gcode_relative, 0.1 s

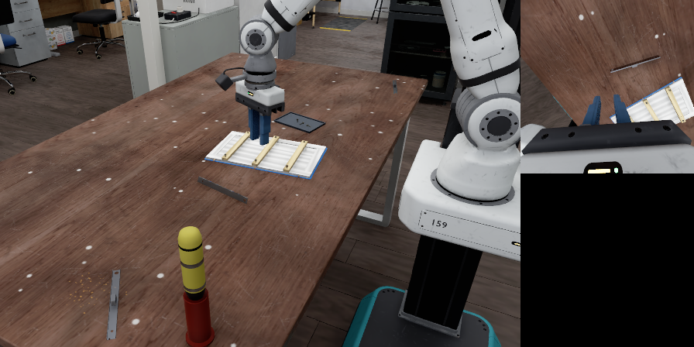R 178 -447 178, 0 -1 -100, -40 -92 1, 23. Base. Camera 968 -45 603, -77 -39 -51, -45 89 0

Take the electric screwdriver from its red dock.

G91 G1 X19.7 Y4.5 Z11.0 A0.0 B0.0 C-0.1 S25.9
